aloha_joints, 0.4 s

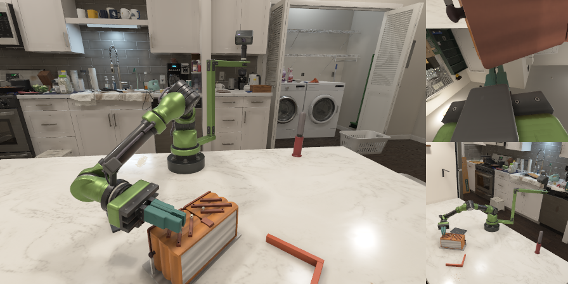R joints 39 62 -46 86 65 137 0, 383 -392 148, 94 30 -15, -30 95 4, 6. Camera 634 -599 417, -59 74 -33, 78 62 0
[0.688, 1.080, -0.801, 1.495, 1.130, 2.392, -0.007, 0.06]

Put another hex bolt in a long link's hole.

[0.696, 1.138, -0.825, 1.430, 1.172, 2.407, 0.014, 0.00]
